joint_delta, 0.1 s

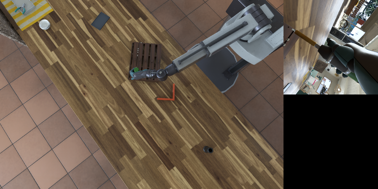R joints 9 78 182 -80 -41 3, 798 -292 185, 1 -97 -25, 99 5 -13, 0, tips 65 97 78, 21 45 88, 5 36 83, -11 35 78, -28 42 74. Torso joints 663. Base. Camera 1005 122 1434, -11 -17 -98, -79 61 -2

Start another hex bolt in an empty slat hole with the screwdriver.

R500497501499502505500t500499501i500498495m500499493r500499494l500500499 B500500500
